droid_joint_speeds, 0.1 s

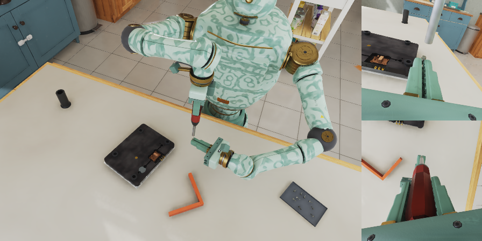R joints 121 17 -80 91 -120 131 110, 482 -40 1066, 0 0 -100, -98 -18 0, 30. L joints 76 34 -87 88 -32 52 -117, 484 -30 873, -20 -97 -10, -98 20 0, 3. Torso joints 219. Base. Camera 1017 98 1671, -59 -21 -78, -39 92 4

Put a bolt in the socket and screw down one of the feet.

[-0.10, 0.02, 0.00, 0.09, -0.04, -0.07, 0.09, 0.82, 0.00, 0.00, 0.00, 0.00, 0.00, 0.00, 0.00, 0.95, 0.000, 0.000, 0.000, 0.00]
